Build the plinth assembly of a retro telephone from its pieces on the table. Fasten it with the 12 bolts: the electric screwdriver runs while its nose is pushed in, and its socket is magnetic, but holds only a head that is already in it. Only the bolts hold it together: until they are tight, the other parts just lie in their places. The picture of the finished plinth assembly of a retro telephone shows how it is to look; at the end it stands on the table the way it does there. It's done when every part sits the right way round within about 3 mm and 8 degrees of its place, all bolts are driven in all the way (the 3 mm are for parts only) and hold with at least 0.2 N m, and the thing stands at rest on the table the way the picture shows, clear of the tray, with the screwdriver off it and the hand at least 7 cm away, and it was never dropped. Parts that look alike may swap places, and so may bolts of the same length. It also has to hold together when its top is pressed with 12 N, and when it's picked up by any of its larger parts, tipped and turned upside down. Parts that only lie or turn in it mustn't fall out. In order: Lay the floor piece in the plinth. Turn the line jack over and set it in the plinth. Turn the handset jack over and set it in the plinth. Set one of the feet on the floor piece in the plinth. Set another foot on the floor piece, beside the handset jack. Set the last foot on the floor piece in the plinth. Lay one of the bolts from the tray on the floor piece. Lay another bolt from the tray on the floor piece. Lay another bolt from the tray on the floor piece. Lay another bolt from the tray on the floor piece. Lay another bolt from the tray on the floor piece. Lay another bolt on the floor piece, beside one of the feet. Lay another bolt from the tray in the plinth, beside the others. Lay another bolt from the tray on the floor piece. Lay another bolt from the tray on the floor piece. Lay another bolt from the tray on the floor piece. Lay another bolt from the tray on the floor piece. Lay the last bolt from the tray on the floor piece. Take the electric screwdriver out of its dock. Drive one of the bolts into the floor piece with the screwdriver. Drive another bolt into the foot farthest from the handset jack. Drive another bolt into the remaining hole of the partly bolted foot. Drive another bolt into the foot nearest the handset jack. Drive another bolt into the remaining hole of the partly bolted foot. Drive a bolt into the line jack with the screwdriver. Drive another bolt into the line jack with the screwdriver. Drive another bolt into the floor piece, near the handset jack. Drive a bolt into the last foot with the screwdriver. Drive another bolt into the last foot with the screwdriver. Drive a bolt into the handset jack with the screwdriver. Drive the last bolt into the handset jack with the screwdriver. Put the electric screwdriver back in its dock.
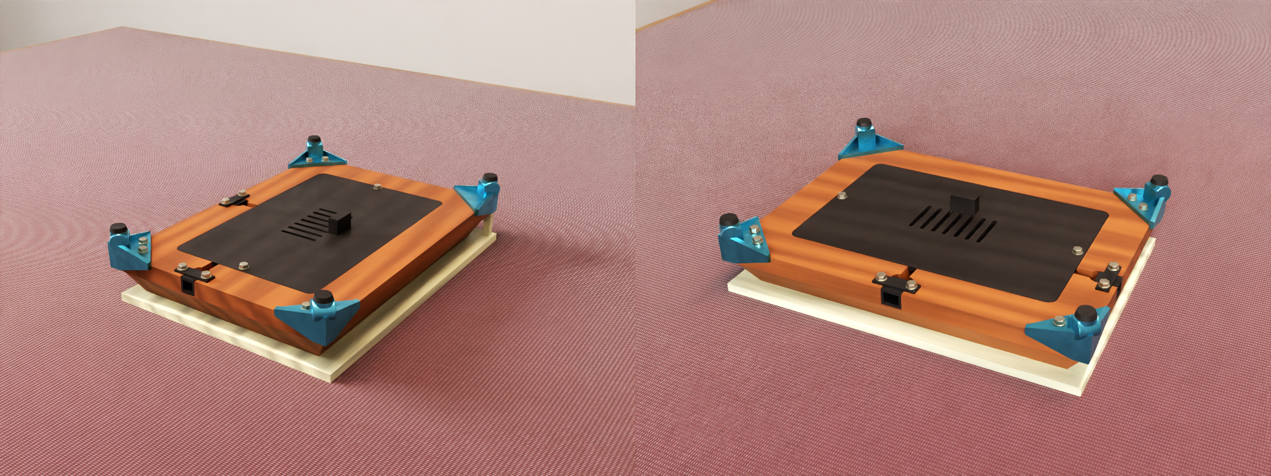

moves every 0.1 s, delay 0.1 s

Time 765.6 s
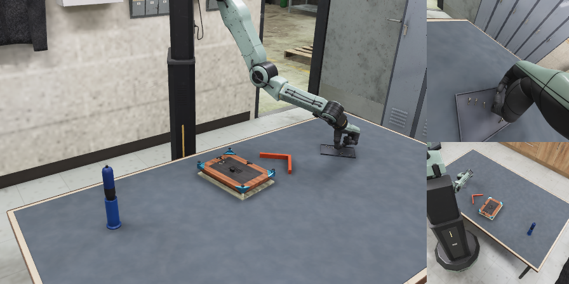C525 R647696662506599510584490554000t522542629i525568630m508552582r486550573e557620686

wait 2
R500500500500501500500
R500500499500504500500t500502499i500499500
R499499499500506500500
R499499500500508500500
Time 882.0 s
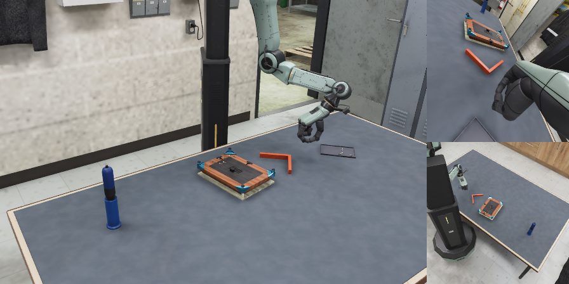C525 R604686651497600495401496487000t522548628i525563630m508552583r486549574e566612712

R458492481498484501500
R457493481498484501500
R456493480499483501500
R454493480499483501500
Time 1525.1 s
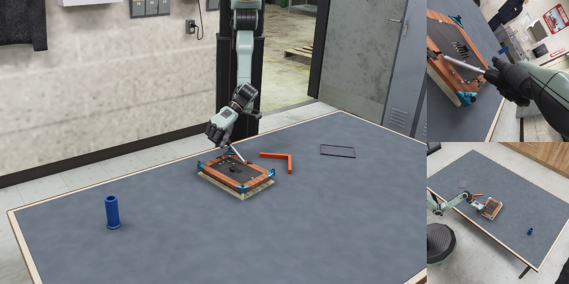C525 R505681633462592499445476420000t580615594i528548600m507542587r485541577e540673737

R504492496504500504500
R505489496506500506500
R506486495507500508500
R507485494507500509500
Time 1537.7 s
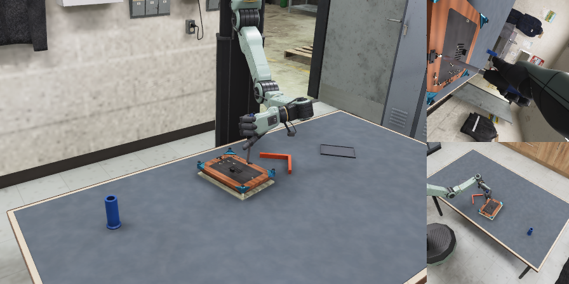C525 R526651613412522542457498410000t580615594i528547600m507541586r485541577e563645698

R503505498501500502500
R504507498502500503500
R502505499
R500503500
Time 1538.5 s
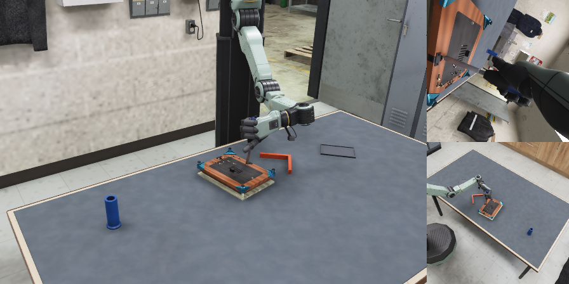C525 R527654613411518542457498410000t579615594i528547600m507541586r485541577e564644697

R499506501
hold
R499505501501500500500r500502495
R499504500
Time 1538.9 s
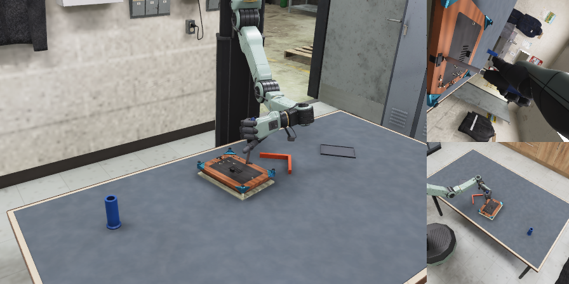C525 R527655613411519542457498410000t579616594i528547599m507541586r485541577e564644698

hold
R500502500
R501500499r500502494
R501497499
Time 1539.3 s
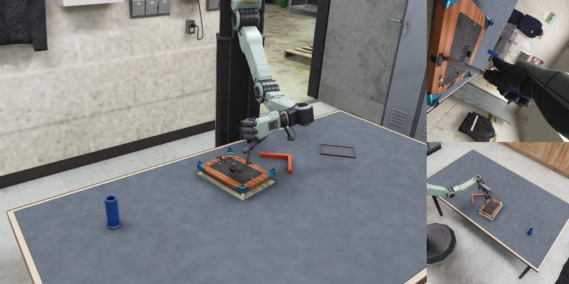C525 R526655613411519542457499410000t579616594i528547599m507541586r485541576e564644698

R501495499
R502493499
R502489499
R501490500
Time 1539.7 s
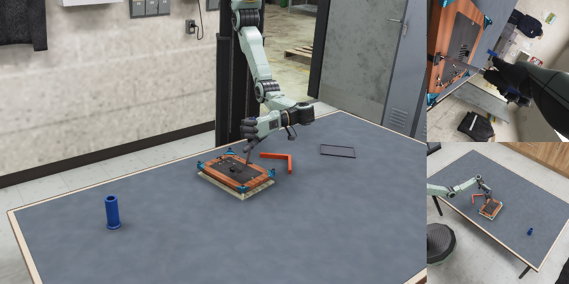C525 R527653613411518542457499410000t579616594i528547599m507541586r485540576e564644697

R500494500
hold
hold
hold
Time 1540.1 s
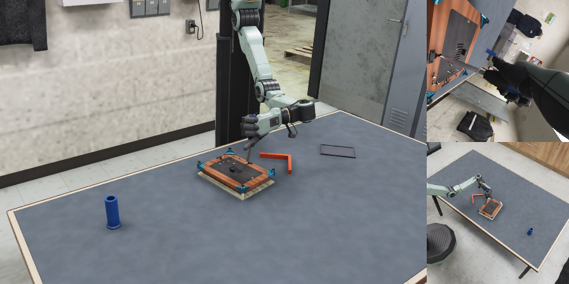C525 R527651612411518542457499410000t579616594i528547599m507541586r485540576e564643697

hold
hold
hold
hold
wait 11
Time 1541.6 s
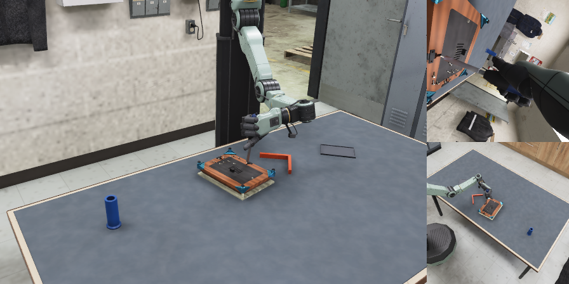C525 R527651612411517542457499410000t579616594i528547599m507541586r485540576e564643697

hold
hold
hold
hold
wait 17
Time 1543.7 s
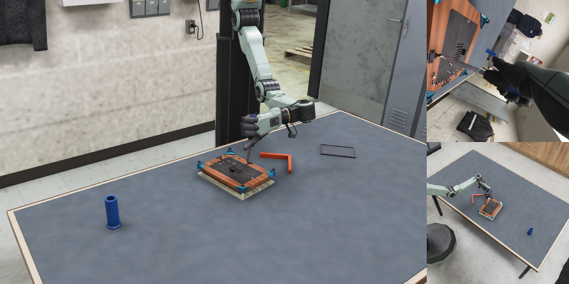C525 R527651612411518542457499410000t579616594i528547599m507541586r485540576e564643697

hold
hold
hold
hold
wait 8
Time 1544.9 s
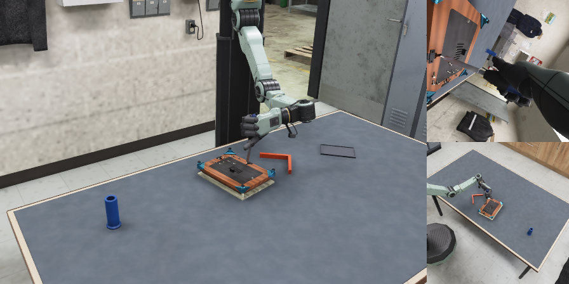C525 R527651612411517542457499410000t579616594i528547599m507541586r485540576e564643697

hold
hold
hold
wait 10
R500497500
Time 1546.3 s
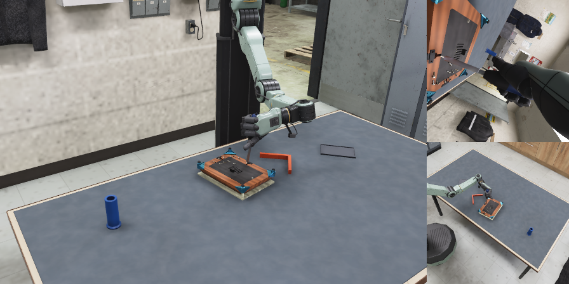C525 R527651612411517542457499410000t579616594i528547599m507541586r485540576e564643697

R501492499499499499500
R503487497499497499500
R507487493499492498500
R511491489498488496500
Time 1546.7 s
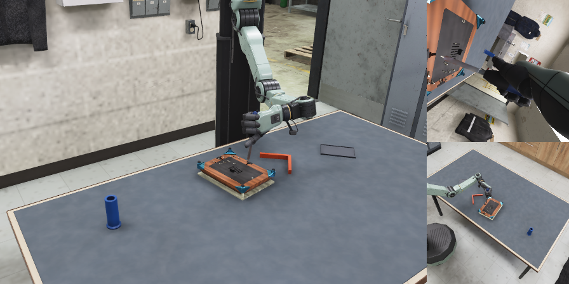C525 R528647611410518539460498408000t579616594i528547599m507541586r485540576e565643697

R514495485498486496500
R515497482498485496500
R516499482498484496500i501500490
R516501482498484495500
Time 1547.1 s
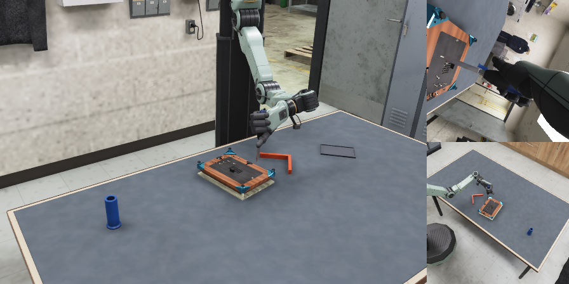C525 R534646603405524519480498402000t579615594i528547599m507541586r485540576e565646700

R515502482497484495500
R513504483497485496500
R510508487498488497500
R507508491499492497500
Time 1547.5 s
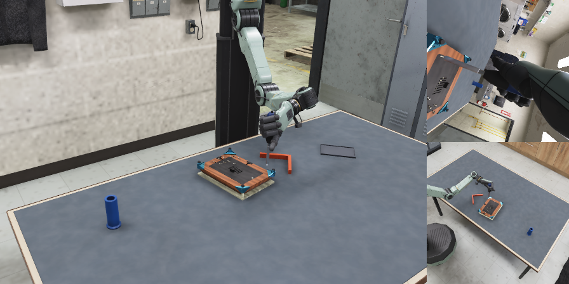C525 R541647595405530496503495400000t580615594i528547599m507541586r485540576e565650704

R503506496
hold
hold
hold
hold
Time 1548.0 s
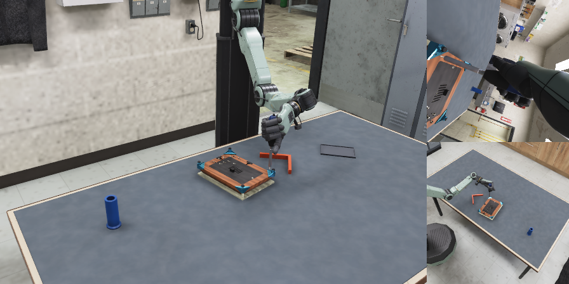C525 R542650593405531491507494400000t580615594i528547599m507541586r485540576e564651705

hold
hold
hold
hold
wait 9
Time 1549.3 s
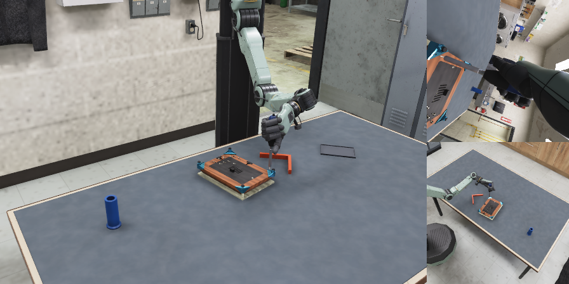C525 R542650593405531491507494400000t580615594i528547599m507541586r485540576e564651705

hold
hold
hold
hold
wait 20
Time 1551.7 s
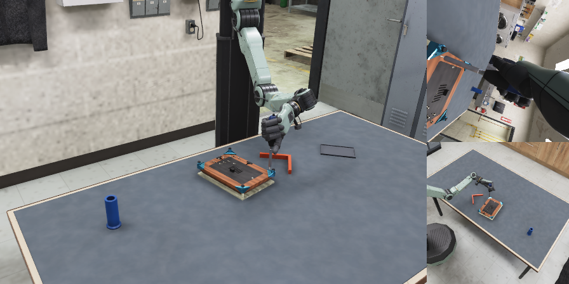C525 R542650593405531491507494400000t580615594i528547599m507541586r485540576e564651705

hold
hold
hold
hold
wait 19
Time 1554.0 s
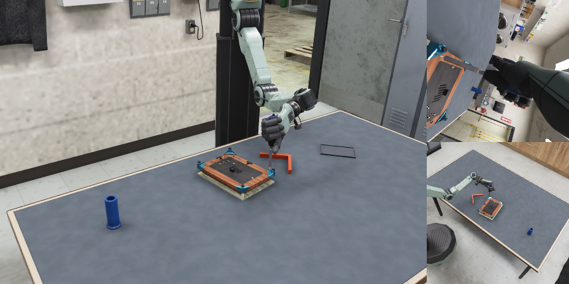C525 R542650593405531491507494400000t580615594i528547599m507541586r485540576e564651705

hold
hold
hold
hold
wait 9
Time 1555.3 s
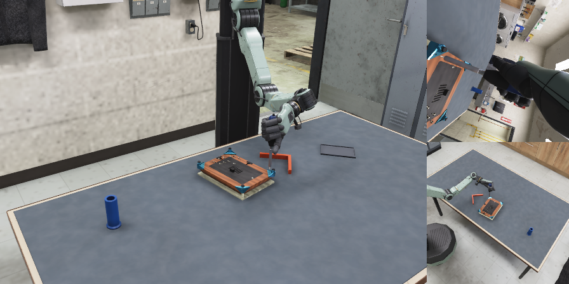C525 R542650593405531491507494400000t580615594i528547599m507541586r485540576e564651705

hold
hold
hold
hold
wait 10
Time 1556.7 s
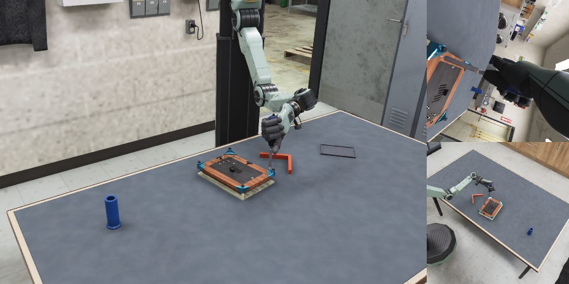C525 R542650593405531491507494400000t580615594i528547599m507541586r485540576e564651705

hold
hold
hold
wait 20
R500502500
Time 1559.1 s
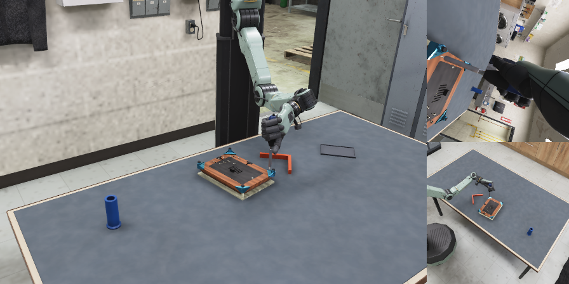C525 R542650593405531491507494400000t580615594i528546599m507541586r485540576e564651705

R499507500
R499507500
R499503500
hold
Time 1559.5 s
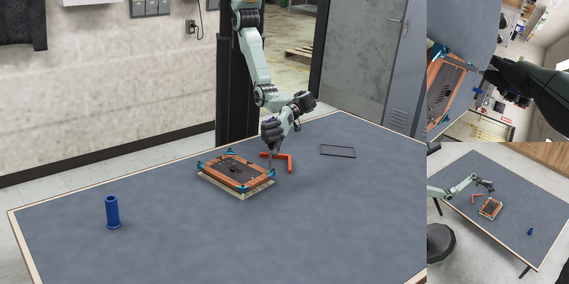C525 R542652593405531491507495400000t580615594i528546599m507541586r485540576e564652706

hold
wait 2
R500500500
R500501500
R500501500
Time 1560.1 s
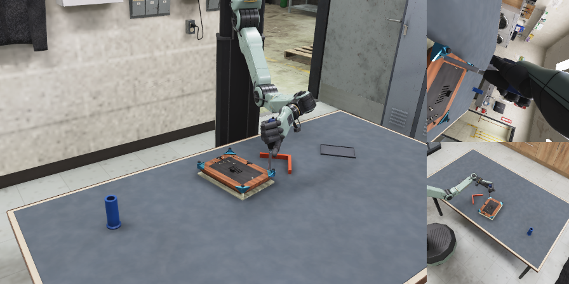C525 R542653593405531491507494400000t580615594i528546599m507541586r485540576e564652706

R500501500
R500501500
hold
hold
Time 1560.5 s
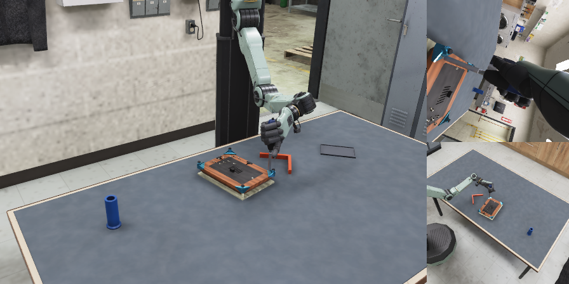C525 R542653592405531491507494400000t580615594i528546599m507541586r485540576e564652706

hold
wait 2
R500500501
R500502501
R500502500
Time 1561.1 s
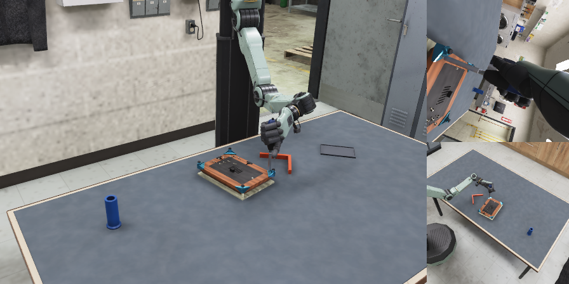C525 R542653593405531491507494400000t580615594i528547599m507541586r485540576e564652706

R500502500
R500501500
R500502500
R500503500
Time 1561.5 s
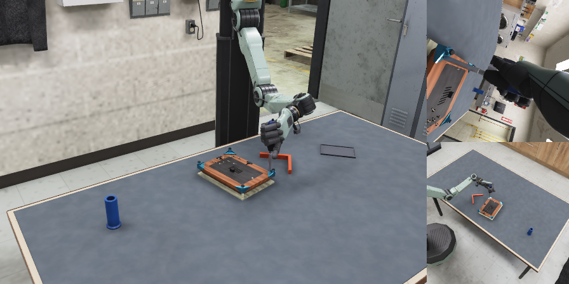C525 R542654592405532491507494400000t580615594i528546599m507541586r485540576e564652706

R500504500
R500505500m500503491
R500505500
hold
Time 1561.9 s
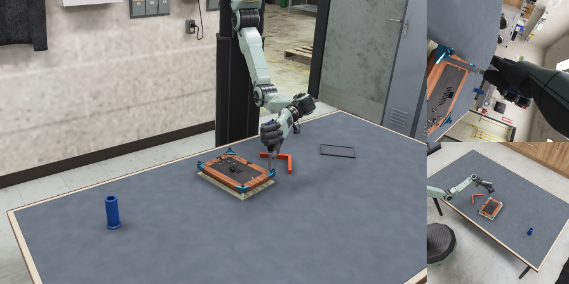C525 R541655592406532491507494400000t579616594i528546599m507541585r485540576e564652706

hold
hold
R501504500
hold
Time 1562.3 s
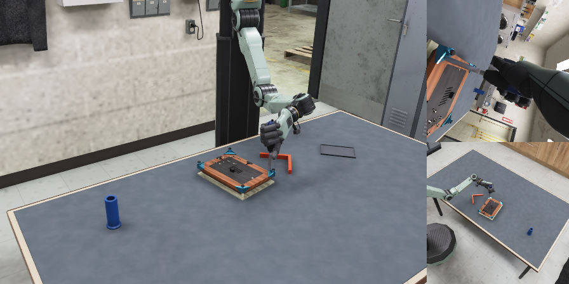C525 R541655592406532491507494400000t579616594i528546599m507540585r485540575e563652706

R500504500
hold
R500504500
hold
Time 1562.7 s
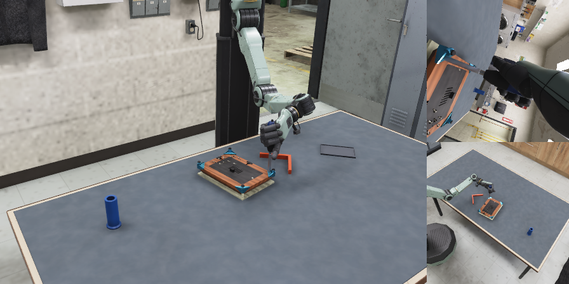C525 R541655592406532491507494400000t579616594i528546599m507540585r485540575e563652706

R500505500
hold
hold
hold
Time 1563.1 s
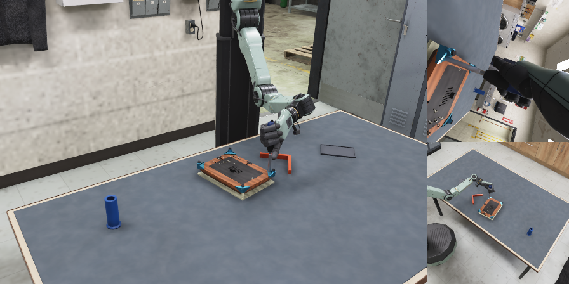C525 R541656592406533491507494400000t579616594i528546599m507540585r485540575e563652706

hold
hold
R501504500
hold
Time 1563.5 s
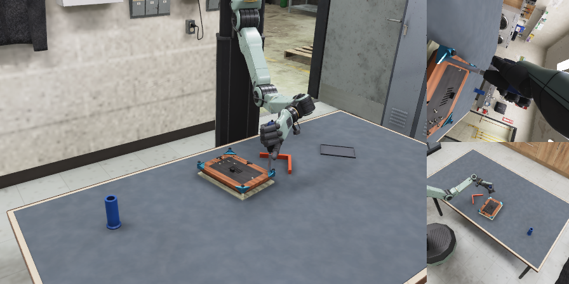C525 R541656592406533491507494400000t579616594i528546599m507540585r485540575e563652706

hold
R501504500
hold
R500505500
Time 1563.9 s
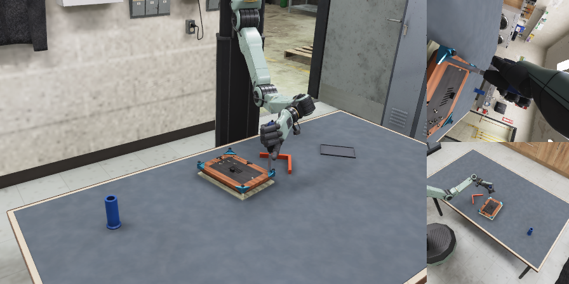C525 R541656592406532491507494400000t579616594i528546599m507540585r485540575e563652706

hold
hold
hold
hold
